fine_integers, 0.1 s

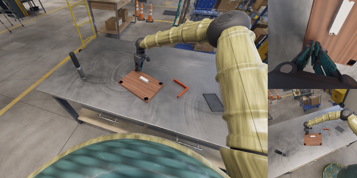R 857 114 51, 3 6 -100, -87 50 1, 6. Camera 126 14 663, 63 12 -77, 19 -98 0
85724,11432,5139,-15483,26683,658,605

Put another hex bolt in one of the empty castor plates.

85805,11430,4849,-15482,26685,660,0
